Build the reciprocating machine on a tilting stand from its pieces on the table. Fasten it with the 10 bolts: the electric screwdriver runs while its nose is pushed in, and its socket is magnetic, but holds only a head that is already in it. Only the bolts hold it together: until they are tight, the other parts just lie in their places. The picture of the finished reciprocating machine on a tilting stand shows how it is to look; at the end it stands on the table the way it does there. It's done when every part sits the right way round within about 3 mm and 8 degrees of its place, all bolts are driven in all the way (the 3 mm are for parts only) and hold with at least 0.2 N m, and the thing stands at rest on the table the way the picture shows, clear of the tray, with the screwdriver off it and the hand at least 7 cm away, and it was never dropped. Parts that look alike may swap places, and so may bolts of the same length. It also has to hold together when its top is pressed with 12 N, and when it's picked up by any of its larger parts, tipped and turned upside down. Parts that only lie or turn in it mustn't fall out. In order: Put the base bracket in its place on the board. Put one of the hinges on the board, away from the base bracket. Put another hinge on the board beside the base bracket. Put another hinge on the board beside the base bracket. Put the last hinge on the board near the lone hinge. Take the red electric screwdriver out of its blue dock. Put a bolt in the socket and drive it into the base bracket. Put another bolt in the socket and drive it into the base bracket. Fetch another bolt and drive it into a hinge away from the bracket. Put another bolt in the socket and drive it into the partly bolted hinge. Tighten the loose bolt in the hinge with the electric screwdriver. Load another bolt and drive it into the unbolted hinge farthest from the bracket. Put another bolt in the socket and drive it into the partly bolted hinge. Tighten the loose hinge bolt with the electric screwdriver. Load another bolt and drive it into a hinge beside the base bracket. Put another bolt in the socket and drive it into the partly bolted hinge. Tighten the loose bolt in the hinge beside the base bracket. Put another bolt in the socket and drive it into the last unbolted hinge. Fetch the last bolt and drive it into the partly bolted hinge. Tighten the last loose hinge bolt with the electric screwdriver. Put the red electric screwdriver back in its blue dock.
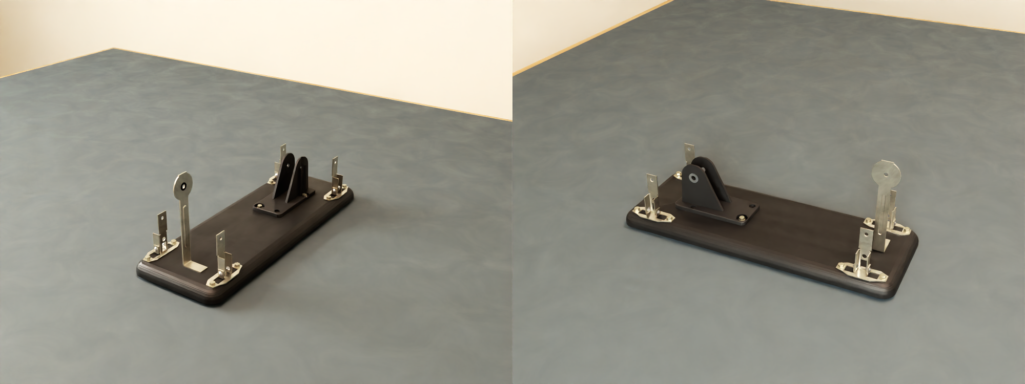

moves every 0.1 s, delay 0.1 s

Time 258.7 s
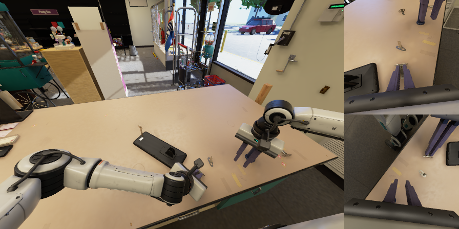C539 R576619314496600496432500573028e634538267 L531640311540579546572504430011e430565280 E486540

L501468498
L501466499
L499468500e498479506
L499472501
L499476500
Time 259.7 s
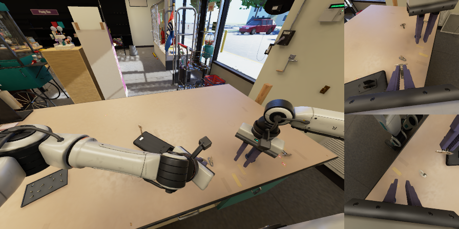C539 R576619314496600496432500573028e634538267 L531613310540579546572504430011e428549284 E486540

hold
hold
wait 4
L500500500500499500500
L500500501500498500500
L500498502499496501500
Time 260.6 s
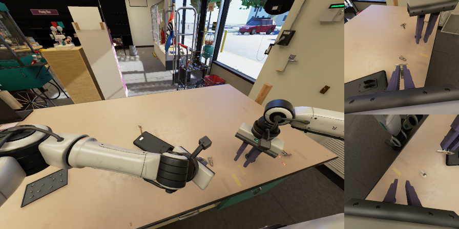C539 R576619314496600496432500573028e634538267 L531613310540579547572504431011e428549284 E486540

L500497504498494502500e511493503
L499496506497491503500
L498495508495487504500
L496493510494483505500
L494493511492480505500
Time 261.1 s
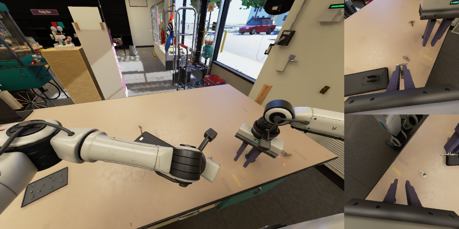C539 R576619314496600496432500573028e634538267 L530611313527584547584504445011e434547286 E486540

L492494512491479505500e523490502
L490494512490478504500
L489495512490476503500
L488496512489475503500
L487496512488475501500
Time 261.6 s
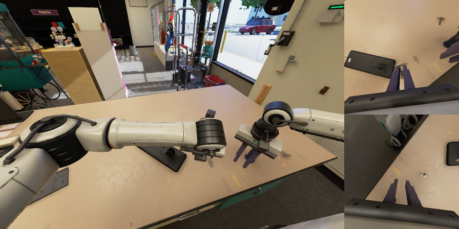C539 R576621314496600496432500573028e634538268 L525609319501593536599504485011e446544287 E486540

L485497511488473500500
L484498511487471498500
L484498512486469496500
L481500513484464493500
L475501516481454488500
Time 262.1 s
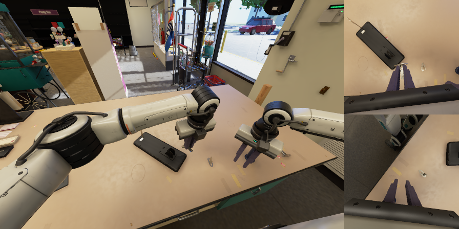C539 R576620314496600496432500573028e634538268 L518607324493600507592504540011e453544287 E486540

L470503519480446482500
L469505521484446479500e455526498
Re500502500 L470506520490453479500
L471506518495460480500e446535485
L470506518498464482500
